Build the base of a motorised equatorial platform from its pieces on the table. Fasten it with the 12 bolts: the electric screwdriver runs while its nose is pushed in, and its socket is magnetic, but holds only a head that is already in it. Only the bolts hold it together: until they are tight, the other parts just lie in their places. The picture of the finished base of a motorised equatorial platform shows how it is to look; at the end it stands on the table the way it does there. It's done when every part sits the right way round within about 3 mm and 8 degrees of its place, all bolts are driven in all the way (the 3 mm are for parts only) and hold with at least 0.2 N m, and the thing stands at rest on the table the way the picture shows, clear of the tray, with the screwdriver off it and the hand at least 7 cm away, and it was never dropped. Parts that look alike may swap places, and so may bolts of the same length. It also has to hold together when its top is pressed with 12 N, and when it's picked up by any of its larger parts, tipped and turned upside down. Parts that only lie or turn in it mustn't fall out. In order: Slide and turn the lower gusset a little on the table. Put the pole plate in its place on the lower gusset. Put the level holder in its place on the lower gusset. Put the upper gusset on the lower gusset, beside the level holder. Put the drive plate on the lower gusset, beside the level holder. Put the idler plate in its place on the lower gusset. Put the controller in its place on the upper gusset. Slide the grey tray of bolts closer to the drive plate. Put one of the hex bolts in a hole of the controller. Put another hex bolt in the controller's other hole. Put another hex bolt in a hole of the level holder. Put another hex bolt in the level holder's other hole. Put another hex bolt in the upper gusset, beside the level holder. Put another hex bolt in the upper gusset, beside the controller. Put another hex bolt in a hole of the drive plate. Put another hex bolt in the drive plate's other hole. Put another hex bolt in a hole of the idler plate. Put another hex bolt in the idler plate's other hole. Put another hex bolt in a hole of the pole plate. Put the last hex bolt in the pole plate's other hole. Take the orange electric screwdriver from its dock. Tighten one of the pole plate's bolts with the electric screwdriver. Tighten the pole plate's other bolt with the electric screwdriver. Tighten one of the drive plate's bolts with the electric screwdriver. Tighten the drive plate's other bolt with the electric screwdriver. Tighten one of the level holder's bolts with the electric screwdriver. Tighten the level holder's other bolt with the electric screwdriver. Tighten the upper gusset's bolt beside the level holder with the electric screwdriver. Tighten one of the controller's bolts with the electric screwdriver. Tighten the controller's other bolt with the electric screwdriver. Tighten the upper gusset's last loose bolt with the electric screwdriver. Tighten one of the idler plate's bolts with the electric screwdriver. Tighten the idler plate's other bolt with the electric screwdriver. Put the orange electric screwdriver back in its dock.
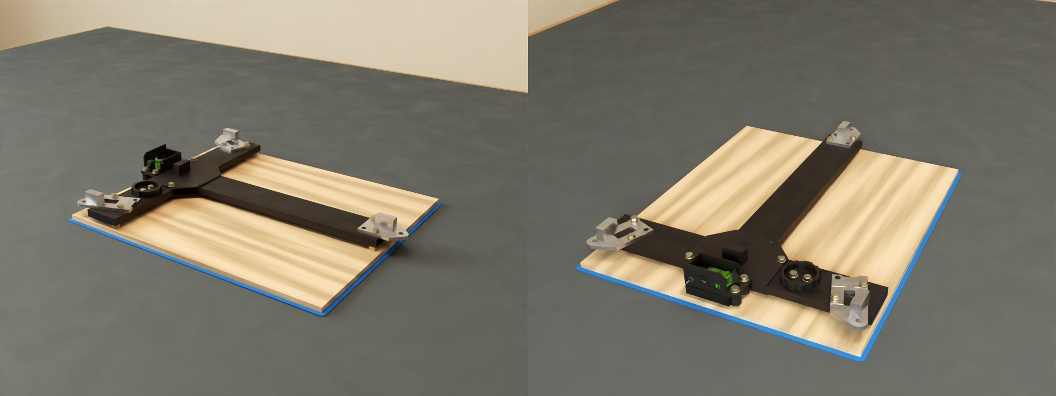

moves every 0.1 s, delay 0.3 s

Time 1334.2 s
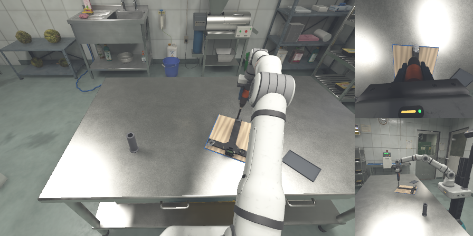C543 R590640435499600498596500473036e564566347 E500543

hold
hold
R500502500
R500503500
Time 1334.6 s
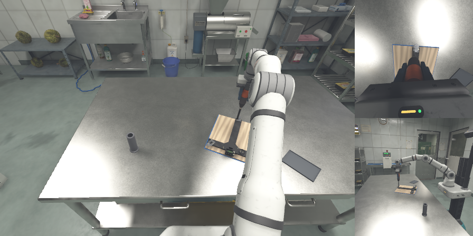C543 R590640435500600498596499473036e563566347 E500543

hold
R500503501
hold
R500503500
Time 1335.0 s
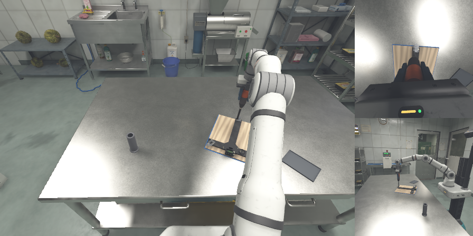C543 R590640435500600498596499473036e563566347 E500543

R500503500
R500503501
hold
hold
